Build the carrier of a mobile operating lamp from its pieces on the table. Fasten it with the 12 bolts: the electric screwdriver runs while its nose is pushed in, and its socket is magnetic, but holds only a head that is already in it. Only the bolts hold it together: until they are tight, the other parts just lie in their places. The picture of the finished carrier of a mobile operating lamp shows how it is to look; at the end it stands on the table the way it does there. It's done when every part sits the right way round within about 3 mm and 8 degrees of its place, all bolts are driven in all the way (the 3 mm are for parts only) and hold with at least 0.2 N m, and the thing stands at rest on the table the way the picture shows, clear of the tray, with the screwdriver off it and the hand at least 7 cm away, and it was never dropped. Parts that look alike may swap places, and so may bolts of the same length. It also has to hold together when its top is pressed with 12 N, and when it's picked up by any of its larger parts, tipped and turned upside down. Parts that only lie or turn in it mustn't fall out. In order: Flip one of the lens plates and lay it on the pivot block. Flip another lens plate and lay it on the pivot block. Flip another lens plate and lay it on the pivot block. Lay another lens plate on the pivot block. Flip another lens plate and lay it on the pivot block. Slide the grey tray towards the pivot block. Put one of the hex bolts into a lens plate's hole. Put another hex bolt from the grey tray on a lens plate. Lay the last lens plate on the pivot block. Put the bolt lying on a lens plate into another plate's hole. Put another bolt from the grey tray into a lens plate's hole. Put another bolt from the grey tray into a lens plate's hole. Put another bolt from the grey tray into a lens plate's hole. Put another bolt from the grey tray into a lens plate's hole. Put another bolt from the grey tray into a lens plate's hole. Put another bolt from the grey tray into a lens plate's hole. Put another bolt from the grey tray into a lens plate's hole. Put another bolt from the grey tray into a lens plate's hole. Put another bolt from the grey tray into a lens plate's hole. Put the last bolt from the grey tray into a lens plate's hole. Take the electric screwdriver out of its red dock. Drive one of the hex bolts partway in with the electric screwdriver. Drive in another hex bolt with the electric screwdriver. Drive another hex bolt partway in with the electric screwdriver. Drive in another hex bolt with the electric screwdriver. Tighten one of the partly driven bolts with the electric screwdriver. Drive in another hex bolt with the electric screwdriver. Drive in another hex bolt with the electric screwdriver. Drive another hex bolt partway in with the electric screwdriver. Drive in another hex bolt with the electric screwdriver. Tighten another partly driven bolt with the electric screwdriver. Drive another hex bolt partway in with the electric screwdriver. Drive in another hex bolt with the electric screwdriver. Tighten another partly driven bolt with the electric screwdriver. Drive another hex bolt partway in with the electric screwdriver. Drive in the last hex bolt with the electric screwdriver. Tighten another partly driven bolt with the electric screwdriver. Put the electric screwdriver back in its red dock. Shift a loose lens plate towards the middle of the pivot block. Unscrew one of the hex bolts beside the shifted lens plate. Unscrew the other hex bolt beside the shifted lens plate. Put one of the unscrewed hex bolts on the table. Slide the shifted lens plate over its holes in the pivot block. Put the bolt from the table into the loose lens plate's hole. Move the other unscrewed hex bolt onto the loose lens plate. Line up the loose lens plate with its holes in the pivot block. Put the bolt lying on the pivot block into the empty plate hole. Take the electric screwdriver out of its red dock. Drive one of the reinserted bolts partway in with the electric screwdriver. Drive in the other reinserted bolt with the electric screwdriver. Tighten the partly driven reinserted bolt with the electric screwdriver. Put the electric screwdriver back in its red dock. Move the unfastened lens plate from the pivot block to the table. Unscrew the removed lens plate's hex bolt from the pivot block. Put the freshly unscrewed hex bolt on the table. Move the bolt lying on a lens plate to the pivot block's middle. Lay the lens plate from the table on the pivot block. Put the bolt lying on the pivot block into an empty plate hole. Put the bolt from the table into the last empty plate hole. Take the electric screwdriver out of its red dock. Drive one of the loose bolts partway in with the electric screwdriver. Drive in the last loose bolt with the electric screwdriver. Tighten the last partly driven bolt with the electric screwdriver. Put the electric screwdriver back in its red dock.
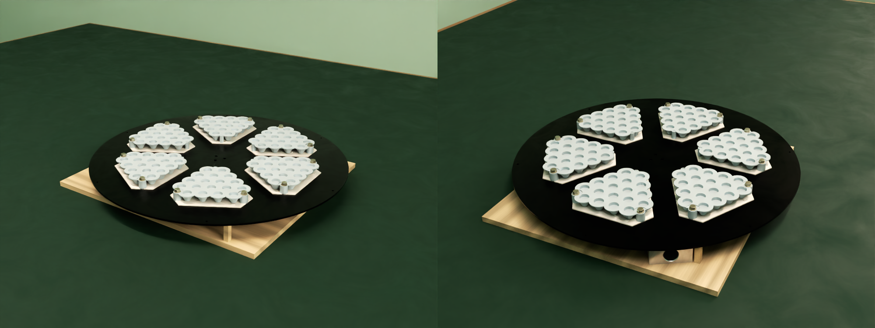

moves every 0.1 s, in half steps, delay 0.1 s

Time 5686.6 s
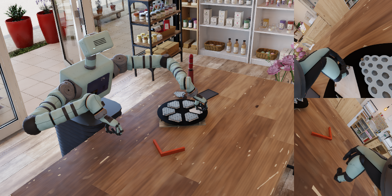C529 R444717553502600500589498454018t514518591i514560592m505536562e353688541 L567743638497600501401497511000t515467589i516457591m506462554e519690710

L494498500501446499500
L493498499501446499500
L493498499500448500500e495496443
L493498499500448500500
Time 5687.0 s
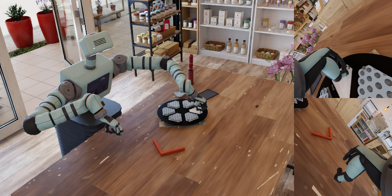C529 R444717553502600500589498454018t514518591i514560592m505536562e353688541 L566744638497600500404497471000t515466589i516457591m506462554e518689700

L493498499501456499500
L494498500501468499500
L496498499500482500500
hold
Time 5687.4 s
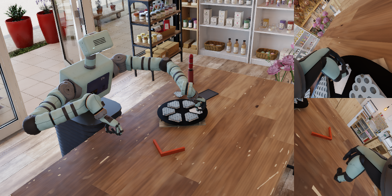C529 R444717553502600500589498454018t514518591i514560592m505536562e353688541 L566743639497600499417497444000t515466589i516457591m506462554e517689694

hold
L494498500500500500500
hold
hold
